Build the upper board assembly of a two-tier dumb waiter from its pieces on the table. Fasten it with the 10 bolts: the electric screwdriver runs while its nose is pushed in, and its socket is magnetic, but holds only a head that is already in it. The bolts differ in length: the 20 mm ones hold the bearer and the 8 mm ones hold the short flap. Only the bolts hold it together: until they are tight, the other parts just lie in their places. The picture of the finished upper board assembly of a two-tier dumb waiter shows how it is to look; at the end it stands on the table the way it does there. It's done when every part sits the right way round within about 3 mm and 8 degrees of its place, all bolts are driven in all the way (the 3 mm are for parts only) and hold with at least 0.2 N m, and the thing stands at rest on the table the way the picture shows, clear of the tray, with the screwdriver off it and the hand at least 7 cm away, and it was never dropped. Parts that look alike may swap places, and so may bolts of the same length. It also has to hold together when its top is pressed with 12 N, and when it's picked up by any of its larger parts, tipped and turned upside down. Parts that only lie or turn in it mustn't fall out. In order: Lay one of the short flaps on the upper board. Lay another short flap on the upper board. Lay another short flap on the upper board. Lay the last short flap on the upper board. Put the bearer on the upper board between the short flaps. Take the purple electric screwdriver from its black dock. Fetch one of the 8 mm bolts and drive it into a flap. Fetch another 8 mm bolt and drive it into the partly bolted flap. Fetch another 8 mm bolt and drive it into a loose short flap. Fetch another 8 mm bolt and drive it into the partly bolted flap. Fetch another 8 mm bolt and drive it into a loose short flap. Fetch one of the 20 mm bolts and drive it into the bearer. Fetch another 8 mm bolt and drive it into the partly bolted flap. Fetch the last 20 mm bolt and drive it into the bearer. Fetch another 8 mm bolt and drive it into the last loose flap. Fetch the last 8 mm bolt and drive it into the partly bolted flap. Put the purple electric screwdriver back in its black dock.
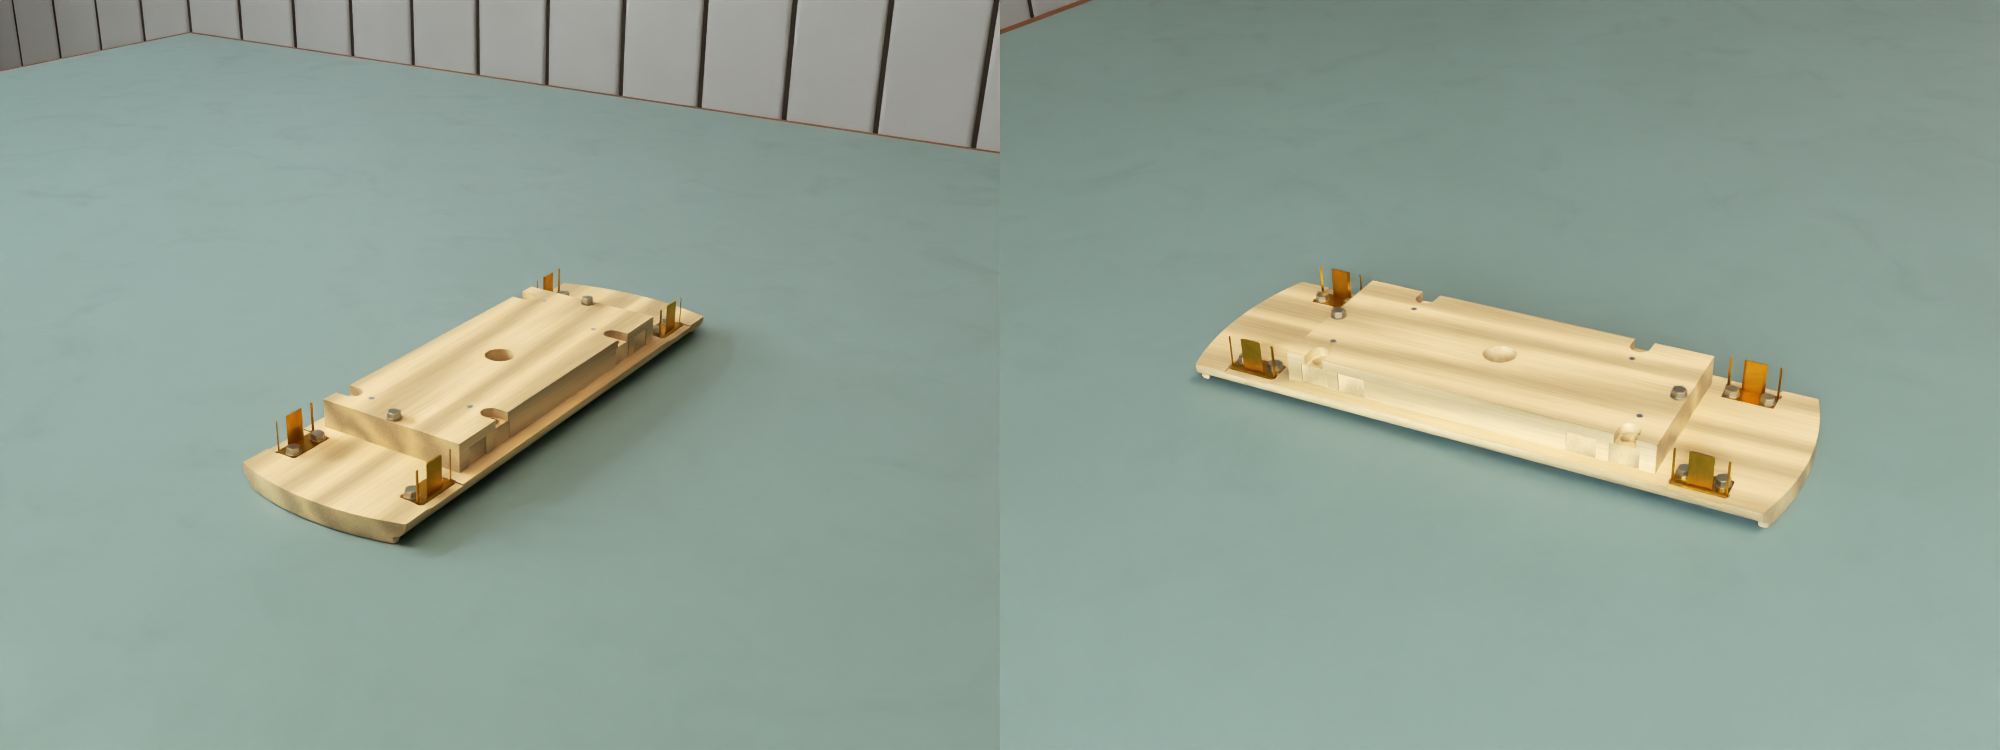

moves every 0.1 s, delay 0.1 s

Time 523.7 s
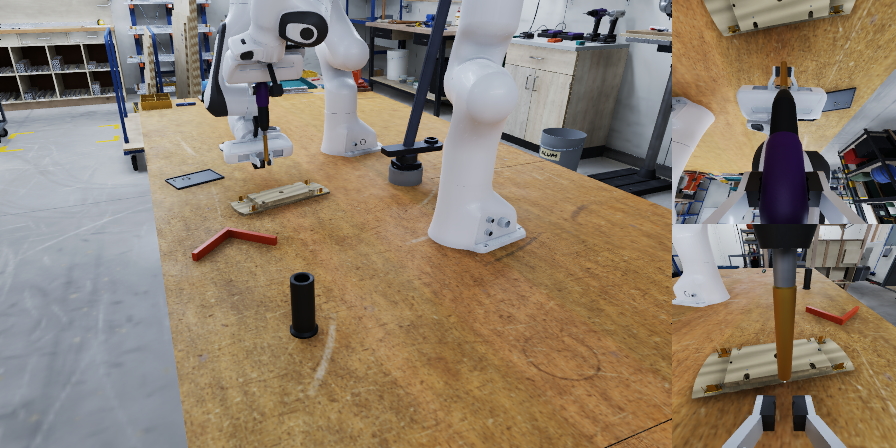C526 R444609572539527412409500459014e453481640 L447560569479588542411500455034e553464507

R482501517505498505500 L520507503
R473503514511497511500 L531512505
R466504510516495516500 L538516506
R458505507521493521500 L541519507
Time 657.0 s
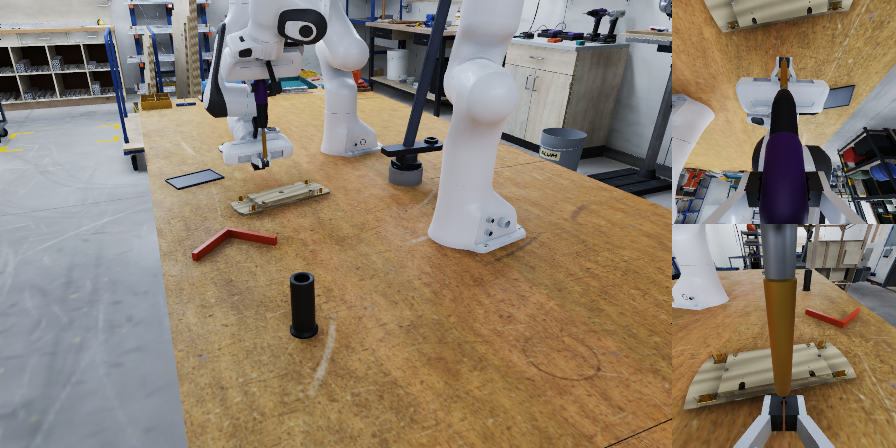C526 R446609567540526412409501459002e453482639 L445559569478588543411500455035e552465507

L500501500
L500501500
L500501500
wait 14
L500500500
L500499500
L500498500
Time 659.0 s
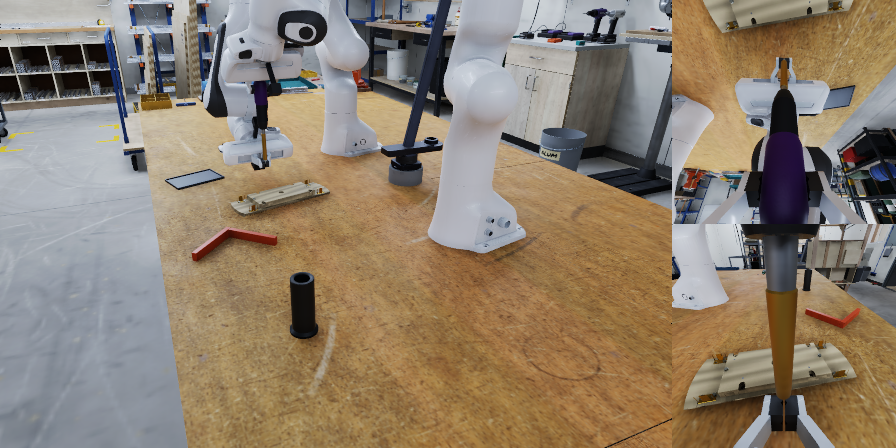C526 R446609567540526412409500459002e453482639 L445559569478588543411500455035e552465507

L500498500
hold
L500499499
L500500499
L499501499
hold
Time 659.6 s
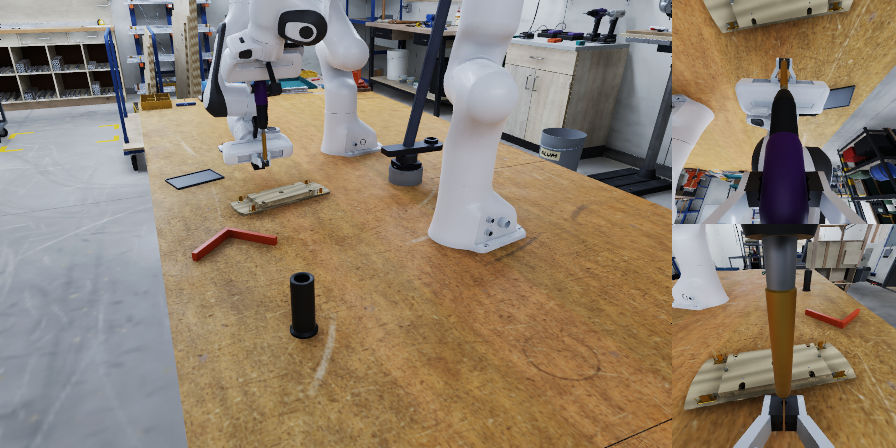C526 R446609567540526412409501459002e453482639 L445559569478588543411500455035e552464507

L500501499
L500501500
hold
hold
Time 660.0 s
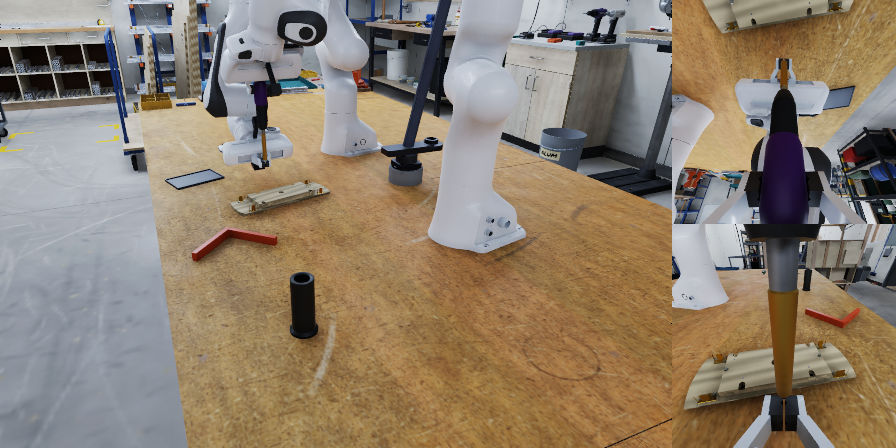C526 R446609567540526412409501459002e453482639 L445559568479588543411500455035e552465507

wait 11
L500502500
L499503500
L499505501
R500499500 L499505501
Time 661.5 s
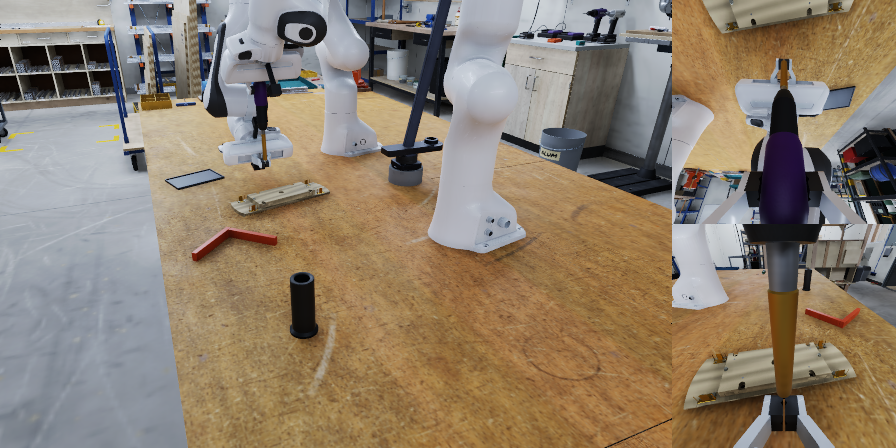C526 R446609567539526412409501459002e452482638 L445560568479588543411500455035e551465507

L500506501
L500506501
hold
hold
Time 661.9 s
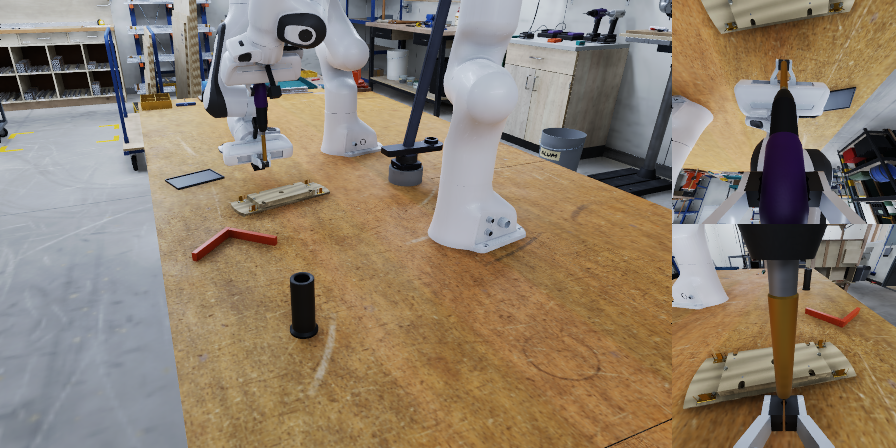C526 R446609567539527412409501459002e452482638 L445561569479588543411500455035e550465507

hold
hold
hold
L500500500
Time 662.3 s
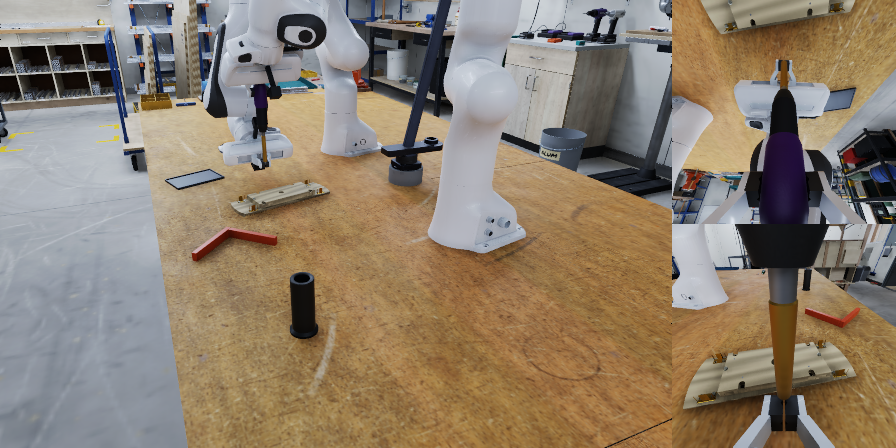C526 R446609567539526412409501459002e452482638 L445561569479588543411500455035e550465507

L500498500
L500498500
L500498500
hold
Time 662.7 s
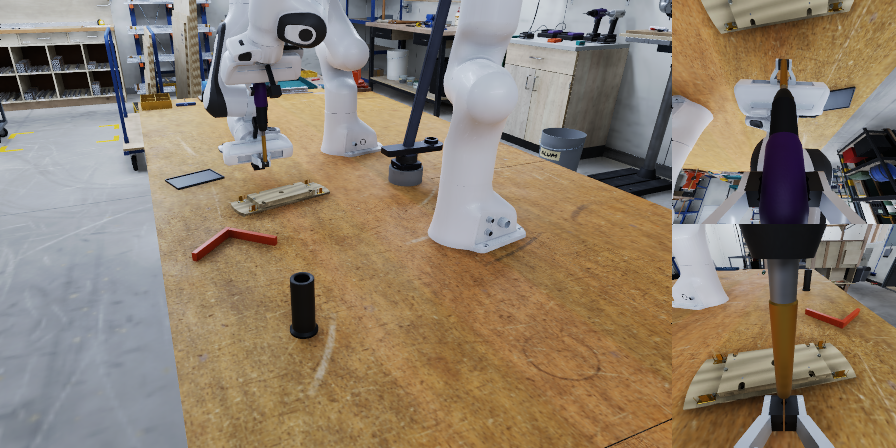C526 R446609567540526412409500459002e453482639 L445560569478588543411500455035e551465507

hold
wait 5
R500501500500500500514
R500501500500500500512
hold
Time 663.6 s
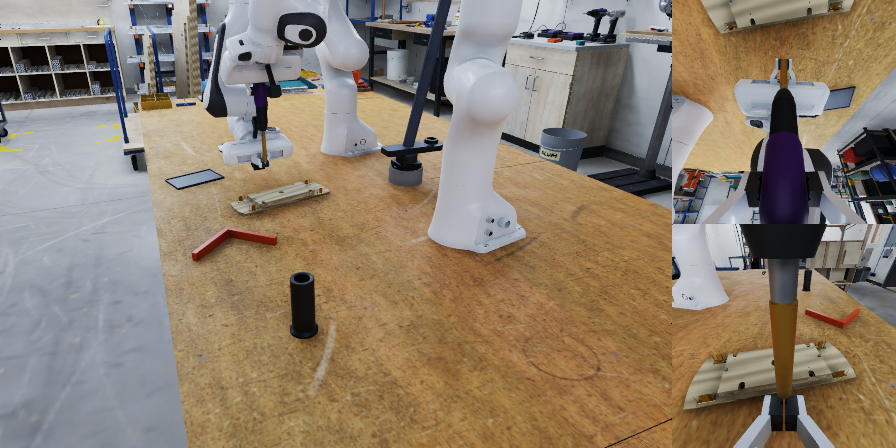C526 R446609567540526412409500459006e452482639 L445560569478588543411500455035e551465507

hold
hold
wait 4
R500500502
R498500505 L500498499
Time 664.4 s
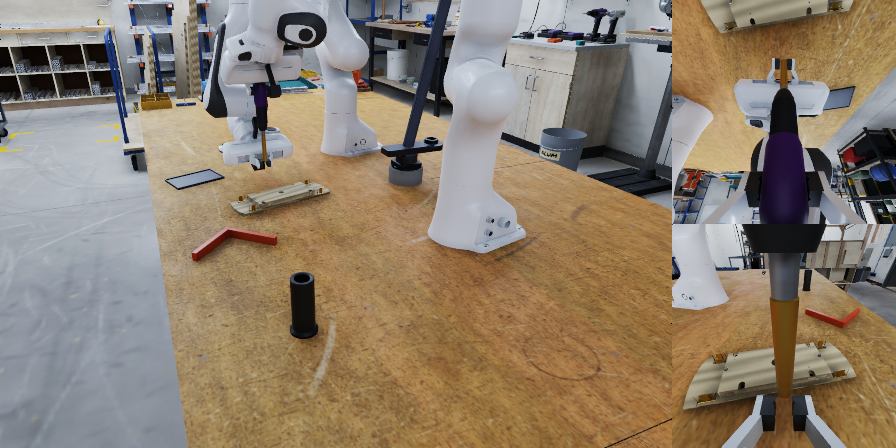C526 R446609568540526412409500459014e452482639 L445560569478588543411500455035e551465507

R495501511 L500497499
R494501515 L501496499
R493501518 L508499499
R493501517 L517503497
